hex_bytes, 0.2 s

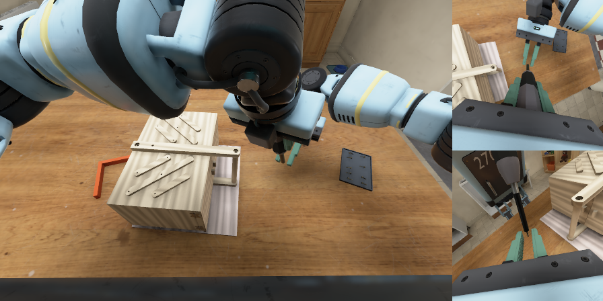R 145 379 275, -41 47 -78, -84 13 52, 18. L 90 245 220, 32 90 29, 84 -13 -52, 29. Base. Camera 545, 0 78 62, 100 0 0

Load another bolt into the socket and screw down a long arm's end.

8047FE79F800800800D6B807805764800800800FF7800800800
